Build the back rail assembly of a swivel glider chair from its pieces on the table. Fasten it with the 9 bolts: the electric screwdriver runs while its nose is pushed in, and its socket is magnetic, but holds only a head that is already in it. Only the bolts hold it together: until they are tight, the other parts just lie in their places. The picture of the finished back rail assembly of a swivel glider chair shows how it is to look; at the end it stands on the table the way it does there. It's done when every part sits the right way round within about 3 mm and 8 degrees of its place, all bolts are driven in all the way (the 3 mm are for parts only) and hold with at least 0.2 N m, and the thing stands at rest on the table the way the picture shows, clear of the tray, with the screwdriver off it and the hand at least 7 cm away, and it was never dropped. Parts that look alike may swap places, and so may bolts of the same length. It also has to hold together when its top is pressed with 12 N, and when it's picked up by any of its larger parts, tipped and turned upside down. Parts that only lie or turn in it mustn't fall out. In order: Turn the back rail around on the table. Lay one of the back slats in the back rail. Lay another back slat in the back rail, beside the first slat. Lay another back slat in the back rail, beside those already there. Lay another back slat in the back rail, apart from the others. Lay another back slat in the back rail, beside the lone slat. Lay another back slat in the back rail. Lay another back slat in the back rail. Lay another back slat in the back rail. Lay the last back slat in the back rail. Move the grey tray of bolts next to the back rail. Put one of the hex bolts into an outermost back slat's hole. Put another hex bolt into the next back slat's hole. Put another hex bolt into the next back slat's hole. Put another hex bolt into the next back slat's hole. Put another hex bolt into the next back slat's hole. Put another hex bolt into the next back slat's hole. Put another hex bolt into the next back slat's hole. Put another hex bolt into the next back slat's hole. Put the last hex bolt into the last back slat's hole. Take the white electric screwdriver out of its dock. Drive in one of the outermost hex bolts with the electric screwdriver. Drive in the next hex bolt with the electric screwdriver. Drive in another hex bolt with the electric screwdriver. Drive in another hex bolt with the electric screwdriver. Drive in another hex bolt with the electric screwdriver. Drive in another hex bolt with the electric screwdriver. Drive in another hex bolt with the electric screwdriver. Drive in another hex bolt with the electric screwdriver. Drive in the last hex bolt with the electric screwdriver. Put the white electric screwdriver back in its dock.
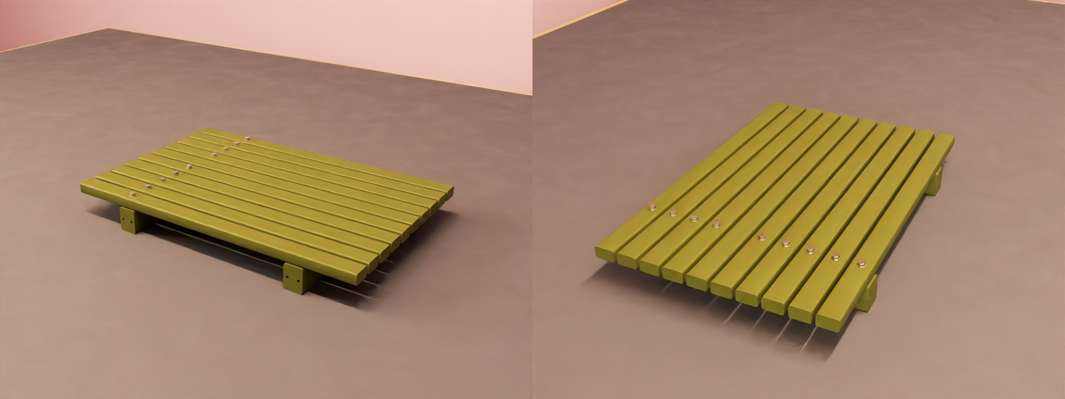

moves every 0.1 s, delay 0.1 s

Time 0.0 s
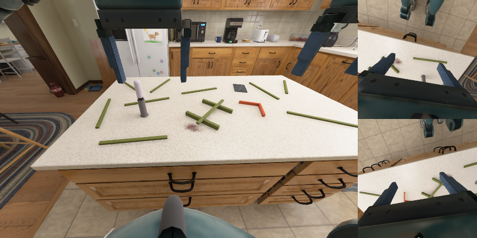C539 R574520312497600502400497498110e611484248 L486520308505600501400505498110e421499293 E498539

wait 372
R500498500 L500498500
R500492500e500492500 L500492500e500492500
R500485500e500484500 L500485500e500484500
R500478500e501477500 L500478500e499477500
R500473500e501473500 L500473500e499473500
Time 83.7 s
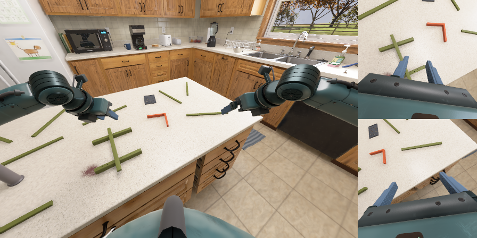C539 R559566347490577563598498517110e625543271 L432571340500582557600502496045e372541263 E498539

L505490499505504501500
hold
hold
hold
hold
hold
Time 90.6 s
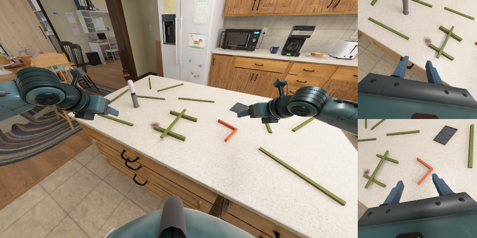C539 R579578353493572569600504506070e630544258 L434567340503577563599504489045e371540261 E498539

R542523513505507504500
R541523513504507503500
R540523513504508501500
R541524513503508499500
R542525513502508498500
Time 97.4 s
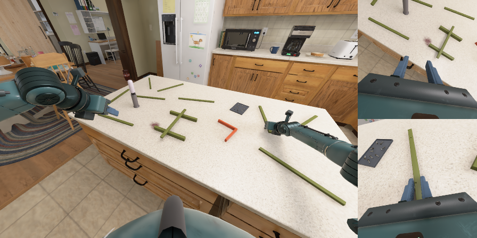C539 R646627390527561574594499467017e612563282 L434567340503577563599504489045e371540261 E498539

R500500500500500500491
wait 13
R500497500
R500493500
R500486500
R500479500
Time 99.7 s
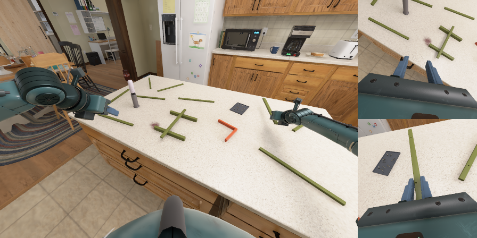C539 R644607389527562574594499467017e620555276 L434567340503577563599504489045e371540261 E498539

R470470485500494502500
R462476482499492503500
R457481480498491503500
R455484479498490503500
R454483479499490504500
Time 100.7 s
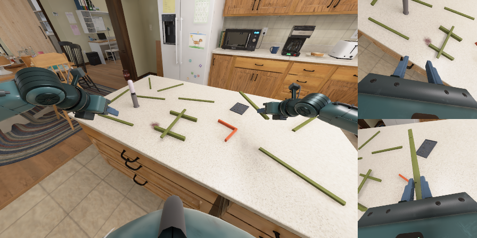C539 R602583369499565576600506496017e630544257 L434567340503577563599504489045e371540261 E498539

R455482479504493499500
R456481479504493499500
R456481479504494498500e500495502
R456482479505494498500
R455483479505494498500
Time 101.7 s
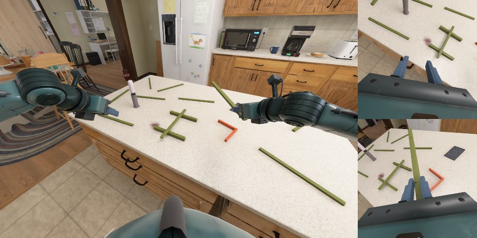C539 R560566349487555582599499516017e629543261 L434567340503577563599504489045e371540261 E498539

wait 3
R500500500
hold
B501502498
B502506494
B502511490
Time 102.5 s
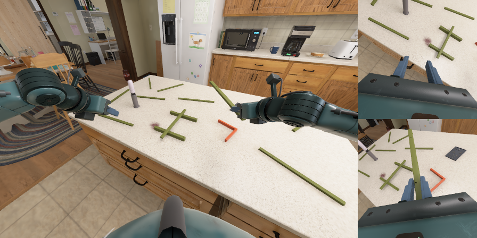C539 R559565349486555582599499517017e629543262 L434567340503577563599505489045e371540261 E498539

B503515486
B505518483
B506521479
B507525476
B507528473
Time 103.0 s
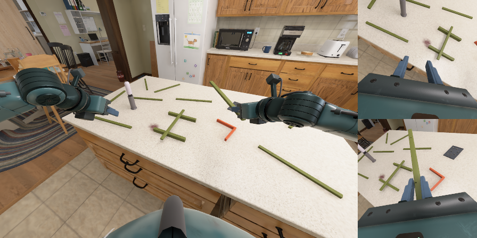C539 R559565349486555582599499517017e629543261 L434567340503577563599505489045e371540261 E498539

B508530471
B509532469
B510535466
B511537465
B511538464
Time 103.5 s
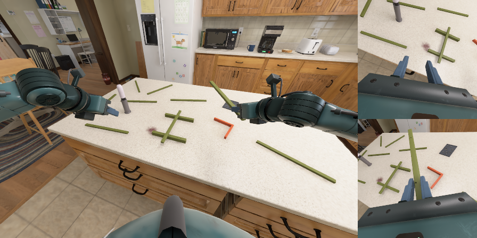C539 R559565349486555582599499517017e629543262 L434567340503577563599505489045e371540261 E498539

B511538463
B511538462
B511538462
B510538464
B510537465
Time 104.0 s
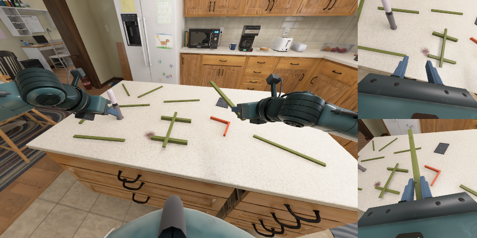C539 R559565349486555582599499517017e629543262 L434567340503577563599504489045e371540261 E498539

B510535466
B510534467
B509532469
B508529472
B507526475
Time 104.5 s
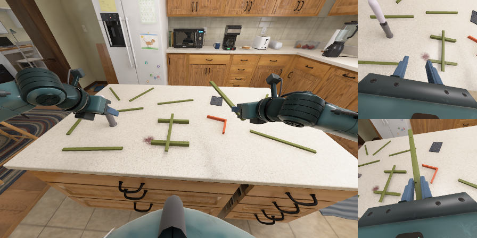C539 R559565349486555582599499517017e629543262 L434567340503577563599504489045e371540261 E498539

B506522478
B505519481
B504516485
B503512488
B502508492
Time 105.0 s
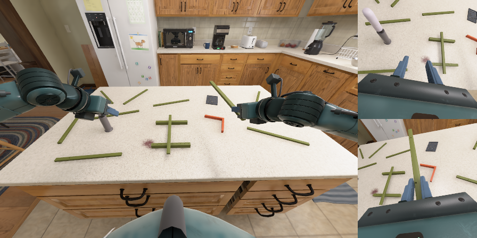C539 R559565349486555582599499517017e629543262 L434567340503577563599504489045e371540261 E498539

hold
hold
hold
hold
hold
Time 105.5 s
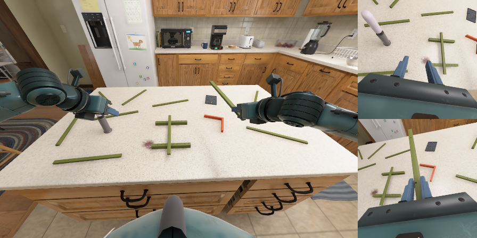C539 R559565349487555582599499517017e629543262 L434567340503577563599504489045e371540261 E498539

hold
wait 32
R499498500498500502500 L502500501502502500500
R497496499495499504500 L505499502505504501500
R494493499491499506500 L508499503509507502500
R492491499488498509500 L511499504512509503500
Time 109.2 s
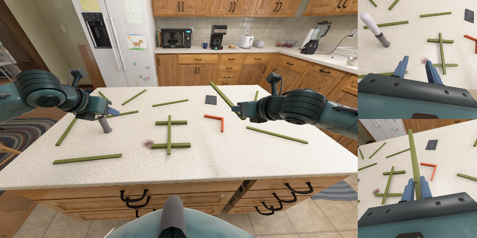C539 R558565349484558580598502517017e629542262 L435567340505575566599505487045e371540261 E498539

R488489498485497512500 L514499506516512503500
R487486497482497513500 L516498507518514503500
R486485495481497514500 L517498506519515504500
R487485495481497514500 L518498506519515504500
R487485496481498514500 L518498505519515504500
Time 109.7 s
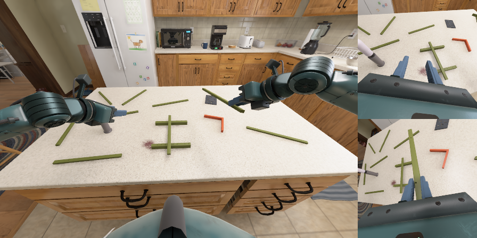C539 R552559347467574559594528517017e626540268 L442566344517554582593518468045e370544256 E498539

R486483497481497514500 L518498505519514503500
R486483497481497514500 L518498504519514503500
R487483497481497514500 L518498504519515504500
R488482496481497514500 L517497504520515504500
R488481495481498514500 L517497503520515503500
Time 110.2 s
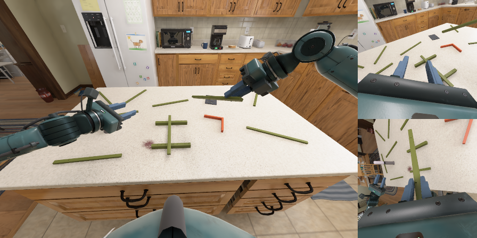C539 R544551344444578528582556506017e621539277 L451566347538525589580539454045e369548254 E498539

R487481495481498514500 L518497503519515504500
R486481496481497514500e489498514 L518497503519515504500
R486481496481497514500 L518497502519515504500
R487480496481497514500 L518499501519515504500
R488480496481497514500 L518498502519514504500
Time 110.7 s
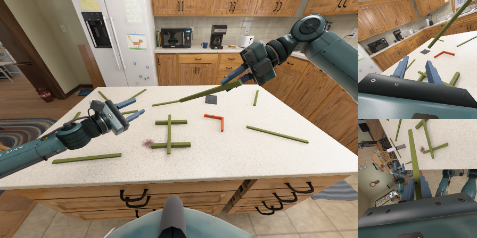C539 R537540341425566498565574486017e615537285 L461563350561499579563561452045e372559255 E498539

R489481497481498514500 L517500502519514503500
R490483498484498512500 L515500501517512503500
R491486499487498510500 L512500500513510502500
R494490499490499507500 L509499500509507502500
R497494499494499505500 L506500500506505501500
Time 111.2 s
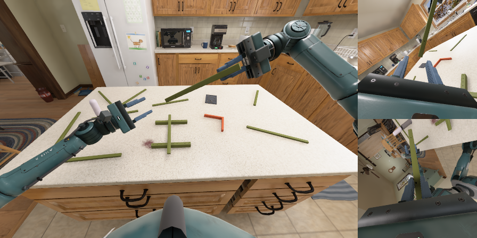C539 R530530339413543477548580464017e609540291 L469562351579481559548578461045e382579258 E498539

hold
R499499500499500501500 L501500500
hold
hold
hold
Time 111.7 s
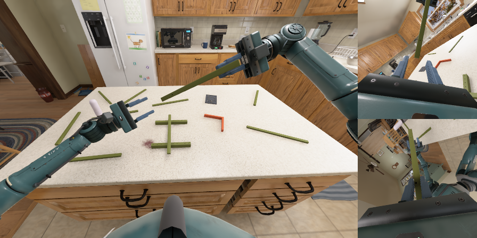C539 R529528338411537474545579459017e608540292 L471562351581479554546581463045e385581259 E498539

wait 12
L501500501500500500497
L506500504
L512499508501500500494
L520497512
L524496515
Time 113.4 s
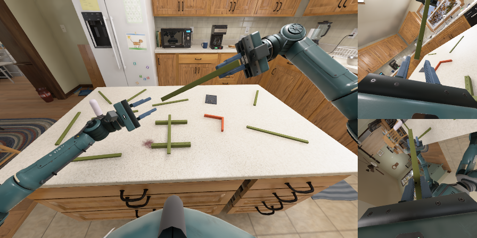C539 R529528338411537474545579460017e608540292 L474562354581478554546581464036e386582262 E498539

L523496514500500501500
L519497511
L513498508
L508499505
L503500503
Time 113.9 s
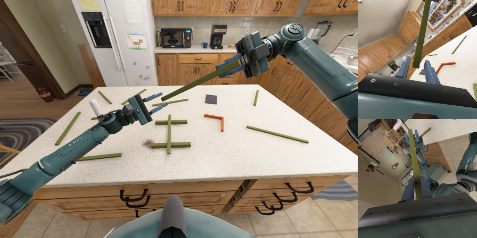C539 R529528338411537474545579460017e608540292 L485560360582479554545581464036e393581272 E498539

L501500501
hold
L500500500500500500481
L500500500
hold
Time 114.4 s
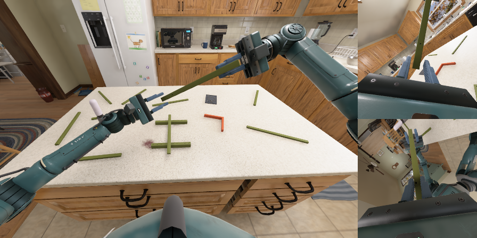C539 R529528338411537474545580460017e608540292 L485560360581479554545581464029e394581273 E498539

hold
L500500500500500500482
hold
hold
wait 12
R500500500500500500526
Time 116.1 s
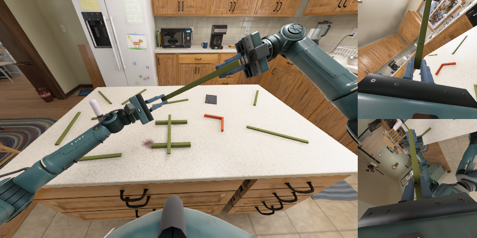C539 R529528338411538474545579459017e608540292 L485560360581479554545581464017e394581273 E498539

R501499500
R503499500500500500528
R508497502
R514494504
R521492506501500499500 L500500500499499499500
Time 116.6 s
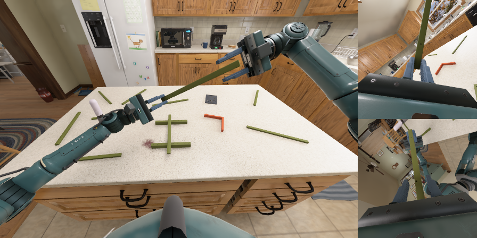C539 R532527339411538474545579459045e608540292 L485560360581479554545582464017e394581273 E498539

R527491506502500498500 L500501500498498499500
R527497506505500496500 L499505499495496499500
R524505505509500492500 L498507498491493498500
R518514504514500487500e507491493 L498511496487490497500
R513522502518500484500 L498514495484487496500e484475502
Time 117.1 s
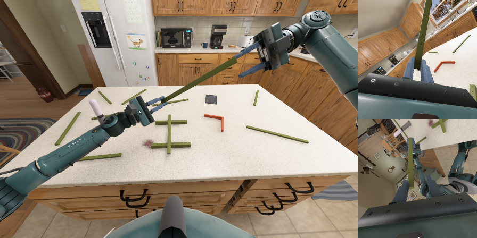C539 R545527342415548479552579467045e609537291 L484563360576483563550576460017e391579272 E498539

R509529501520500482500e512497488 L497516495481485495500e485474506
R507532501520500481500 L496518496479483494500
R506529501521500481500 L497517494480483495500
R507530501521500481500 L497520492481484496500
R508529502521500481500 L497520492481484496500
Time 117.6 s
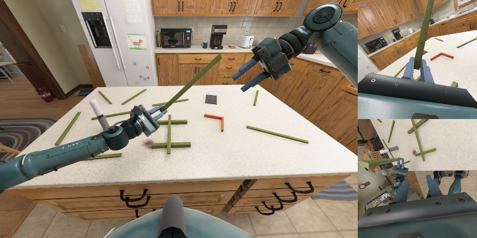C539 R550542344436577502577564495045e615535285 L483573355554504584568556453017e386567274 E498539

R508527502521501481500 L497520491480484496500
R508526502521501482500 L497519491481484496500
R507526503521500481500e511500484 L497520492481485496500
R508525503520500481500 L496520492481485496500
R509524502520500481500 L496520490481484496500
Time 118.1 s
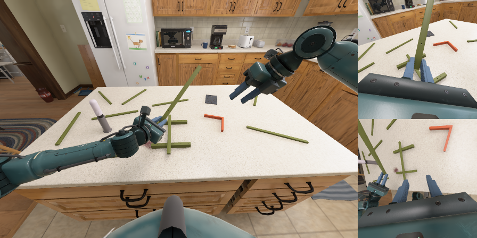C539 R555556346466587536594531513045e621537277 L481584350530533590585534459017e390568279 E498539

R508522501519500483500 L497519489481484496500
R507518501517500486500 L498518490481484496500
R505513500513500489500 L497518490481484496500
R503509500508500493500 L497519489481485496500
R501504500504500496500 L497519489481485496500
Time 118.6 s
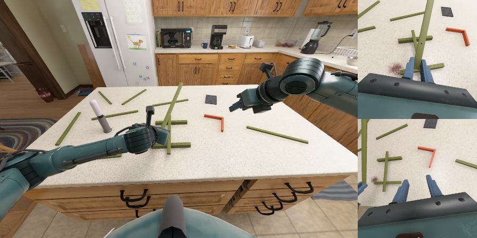C539 R559565347488579561598500518045e625539271 L480594343508562578596515478017e400571286 E498539

L497519488482485496500
L498520489485487496500
L499522491488489497500
L499524494491492498500
L500525497495496499500
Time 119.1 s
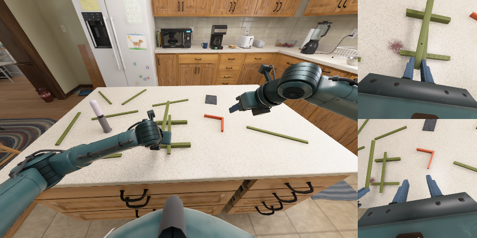C539 R559566347490578562598498518045e625540270 L480605337496582557600505499017e407575288 E498539

L500524499
L501521500500500500500
L500516500
L500510500
L499505500
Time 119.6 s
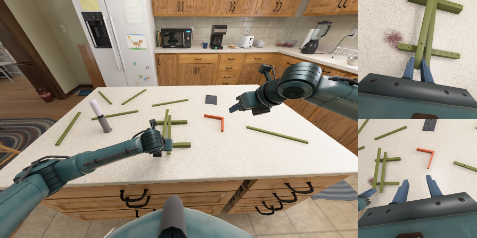C539 R559566347490578562598498518045e625540270 L480616337495584554600505501017e408579286 E498539

L500502500
hold
hold
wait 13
L500500500499499500500
L500500500498499500500
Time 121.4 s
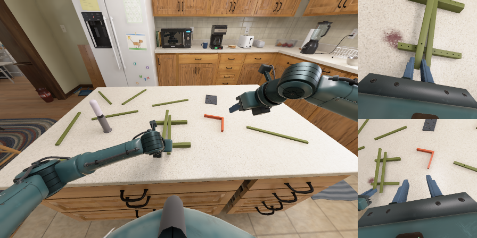C539 R559566347490578562598498518045e625540270 L480617337495584554600505501017e408580285 E498539

L500500500497500500500
L500500500497500500500
L500500500496499500500
L500499500496499500500
hold
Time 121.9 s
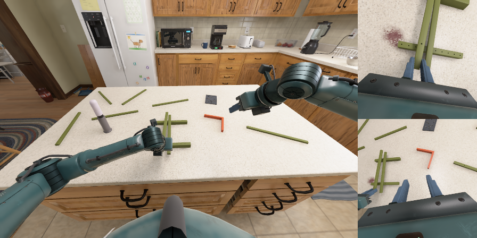C539 R559566347490578562598498518045e625540270 L480617337495588548600505502017e409579286 E498539

L500499500499500500500
L500500500
hold
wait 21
L500501500
L500502500
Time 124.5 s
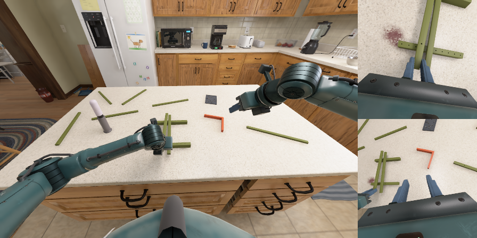C539 R559566347490578562598498518045e625540270 L480617337495589546600505502017e410579287 E498539

L500504500501500500500
L500505499
L500505499501500500500
L501505499
L501505500
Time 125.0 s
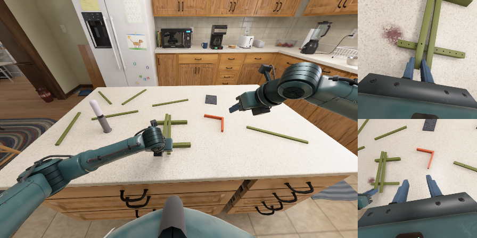C539 R559566347490578562598498518045e625540270 L480619337495588547600505502017e410580286 E498539

L500505500501500500500
L500504500
L500504499
L500503500
L500504500
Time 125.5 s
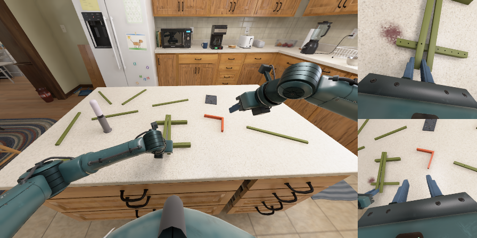C539 R559566347490578562598498518045e625540270 L480621336495588548600505502017e410581286 E498539

L500504500
L500503499
L500500500500500500500
L500500500499500500500
hold
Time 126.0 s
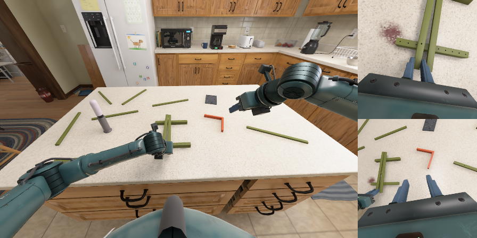C539 R559566347490578562598498518045e625540270 L480622336495587549600505502017e410581285 E498539

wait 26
L499500499
L499500499499500501500
L500500498
L500500498498499500500
L500500499
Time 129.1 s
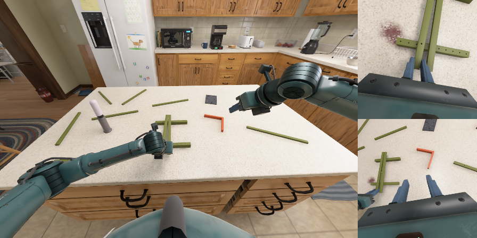C539 R559566347490578562598498518045e625540270 L480622336494588548600506502017e410581286 E498539

hold
hold
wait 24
L499500499499500500515
L498500499499500500504
L499499500
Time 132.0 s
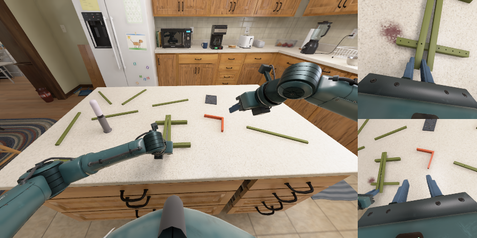C539 R559566347490578562598498518045e625540270 L480622336494588547600505502018e409581285 E498539

L500498501
hold
L500497500
L500494500
L500491500
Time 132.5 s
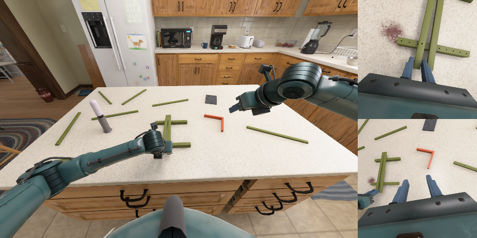C539 R559566347490578562598498518045e625540270 L479621336494588547600505502021e409581286 E498539

L500488499
L499489499500498501500
L497493499500497501500
L493497499500497500500
L488499500
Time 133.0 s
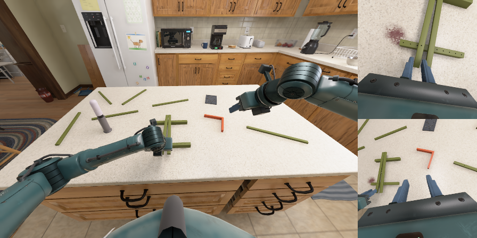C539 R559566347490578562598498518045e625540270 L479616335492588547600506505021e409579287 E498539

L485500500
L484502500
L487505500
L492507500
L497509500
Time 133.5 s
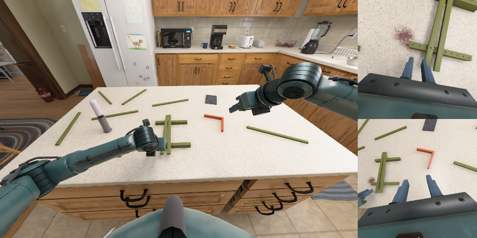C539 R559566347490578562598498518045e625540270 L472617335492588547600506506021e404578284 E498539

L499510500
L502508500
L505504500
L508501500
L508500501
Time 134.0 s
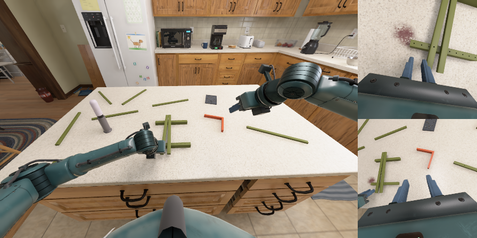C539 R559566347490578562598498518045e625540270 L472621335492588547600506506021e404580283 E498539

L507500501
L505500500
L503500499
hold
hold
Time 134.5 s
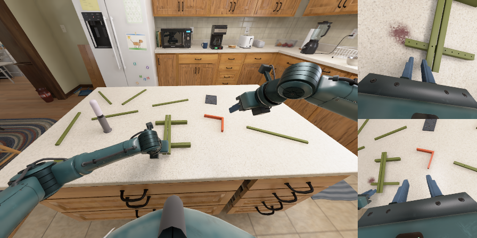C539 R559566347490578562598498518045e625540270 L475621335492588547600506506021e406580284 E498539

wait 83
L499497500
L498494500
L497486500
L495478500501500500505
L491469501501501500500
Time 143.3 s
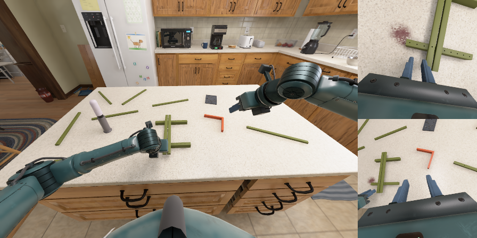C539 R559566347490578562598498518045e625540270 L475618335492588546600506506021e406579285 E498539

L486464501502501500508
L480462501503502500500
L473462502503504500507
L469462504504504500500
L468463505505504500506
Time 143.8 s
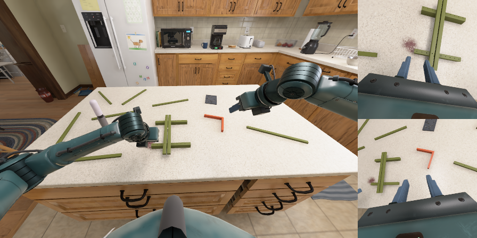C539 R559566347490578562598498518045e625540270 L465599336494586551600505502037e397570284 E498539

L467464505505504500500
L466465505505505500500
L466465505505505499500
L466465504504504499500
L469469504504504500500
